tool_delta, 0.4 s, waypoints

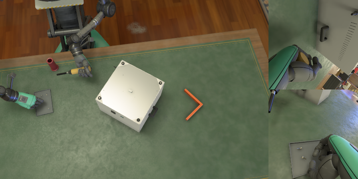R -551 1275 435, 11 95 28, 93 0 -38, 3, tips 17 34 106, 18 60 108, 7 44 74, -10 40 66, -21 39 60. L -260 1164 516, 13 -17 -98, -37 -92 11, 0, tips 36 -63 103, 20 -36 70, 5 -34 69, -9 -33 63, -22 -32 59. Base. Camera 1296, 0 93 36, 100 0 0

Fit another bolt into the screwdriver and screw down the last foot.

R515503521500500500499t500500500i500500500m500499499r500500500l500500500 L500500500500500500500t498497498i502492487m501490491r499491492l500490490 B500500500
